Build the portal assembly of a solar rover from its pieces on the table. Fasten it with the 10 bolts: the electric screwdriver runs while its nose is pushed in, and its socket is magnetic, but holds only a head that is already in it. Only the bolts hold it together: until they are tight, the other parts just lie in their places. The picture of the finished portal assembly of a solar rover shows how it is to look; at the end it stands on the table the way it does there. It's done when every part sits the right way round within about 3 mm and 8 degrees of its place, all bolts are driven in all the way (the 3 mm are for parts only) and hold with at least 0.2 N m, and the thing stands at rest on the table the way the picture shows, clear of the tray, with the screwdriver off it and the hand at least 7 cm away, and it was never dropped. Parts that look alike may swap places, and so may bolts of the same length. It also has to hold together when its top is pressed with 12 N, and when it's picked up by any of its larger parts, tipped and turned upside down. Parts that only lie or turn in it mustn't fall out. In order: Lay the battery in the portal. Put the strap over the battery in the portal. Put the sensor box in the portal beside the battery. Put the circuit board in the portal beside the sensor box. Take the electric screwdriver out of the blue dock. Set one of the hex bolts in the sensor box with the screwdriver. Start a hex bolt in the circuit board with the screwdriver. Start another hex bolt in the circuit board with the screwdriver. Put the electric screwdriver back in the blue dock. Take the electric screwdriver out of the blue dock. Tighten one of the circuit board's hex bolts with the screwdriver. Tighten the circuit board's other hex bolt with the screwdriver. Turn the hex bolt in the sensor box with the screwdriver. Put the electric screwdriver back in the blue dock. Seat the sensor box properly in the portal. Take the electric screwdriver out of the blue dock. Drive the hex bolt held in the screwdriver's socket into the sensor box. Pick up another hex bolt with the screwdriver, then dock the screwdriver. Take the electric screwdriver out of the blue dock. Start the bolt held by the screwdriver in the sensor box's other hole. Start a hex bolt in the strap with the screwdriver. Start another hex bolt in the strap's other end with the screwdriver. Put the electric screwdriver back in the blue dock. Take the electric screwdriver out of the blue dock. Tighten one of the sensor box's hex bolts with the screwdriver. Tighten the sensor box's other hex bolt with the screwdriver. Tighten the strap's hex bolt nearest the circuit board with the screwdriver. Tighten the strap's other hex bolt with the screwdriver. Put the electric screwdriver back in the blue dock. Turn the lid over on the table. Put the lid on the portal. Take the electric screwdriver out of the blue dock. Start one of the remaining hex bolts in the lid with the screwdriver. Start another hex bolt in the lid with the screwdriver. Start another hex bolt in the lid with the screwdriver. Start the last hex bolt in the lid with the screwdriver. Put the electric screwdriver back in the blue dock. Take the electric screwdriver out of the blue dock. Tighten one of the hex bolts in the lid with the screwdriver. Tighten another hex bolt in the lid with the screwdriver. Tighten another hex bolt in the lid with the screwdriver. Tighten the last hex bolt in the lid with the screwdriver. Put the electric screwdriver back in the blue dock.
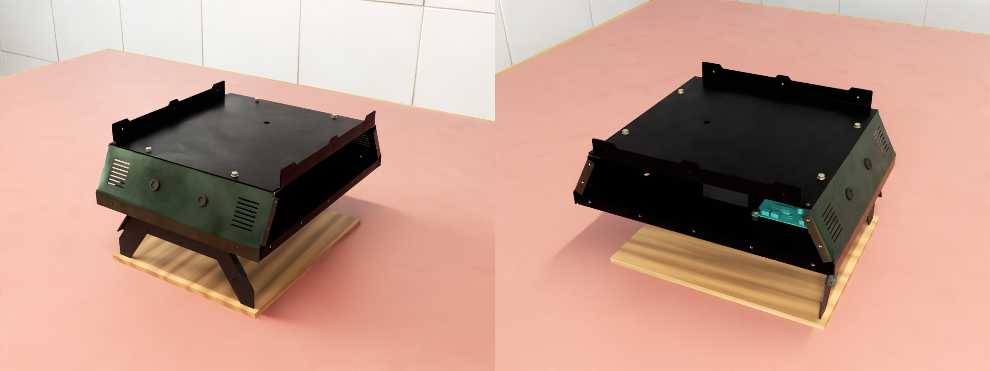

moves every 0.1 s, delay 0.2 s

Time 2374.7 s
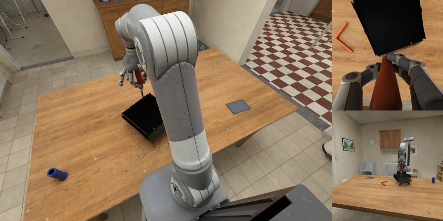C553 R463629400499600499410499457017t500476675i530506677m500517678r470595676e502535313

hold
hold
hold
hold
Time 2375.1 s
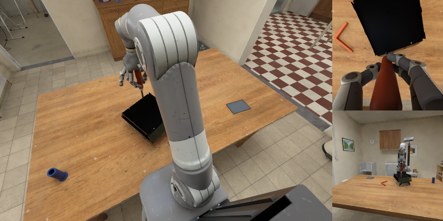C553 R463629400499600499409499457017t500476675i530506677m500517678r470595676e502535313

R500501499
R501497499
R501493499
R501488499
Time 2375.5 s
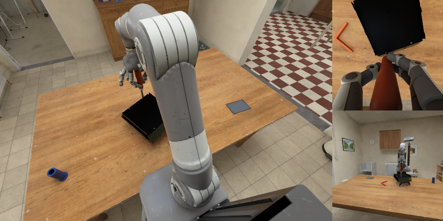C553 R463629400499600499409499457018t500476675i530506677m500517678r470595676e502535312

R497484494
R489486486
R480491479500500500500
R474496473
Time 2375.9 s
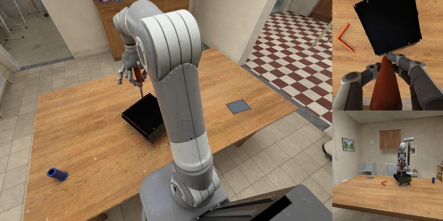C553 R462624398499600499409499458018t500476675i530506677m500517678r470595676e503534310

R473499470
R473500471
R478499476
R486499483
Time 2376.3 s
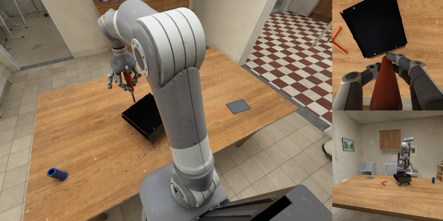C553 R451623386499600500409499458018t500476675i530506677m500517678r470595676e503532304

R493498491
R498498497
hold
hold
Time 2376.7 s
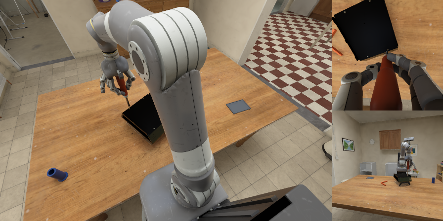C553 R445623380499600500409499458018t500476675i530506677m500517678r470595676e502531301

hold
hold
hold
hold
hold
hold
Rm500474487
R500499499
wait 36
R500504499
R500509498
R499509498
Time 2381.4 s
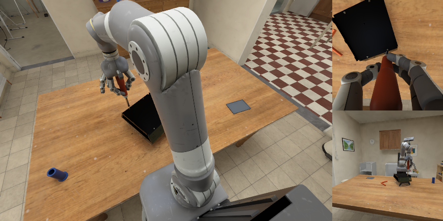C553 R445623379499600499409499457018t500476675i530506677m500517678r470595676e502531301

R499506499
R499504500
R500503500
R500502499
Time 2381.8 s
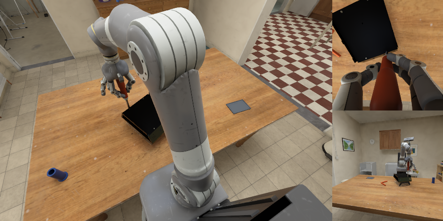C553 R445627379499600499409499457018t500476675i530506677m500517678r470595676e502531302

R500503499
R500504499
R500504499i500488495
R500504499
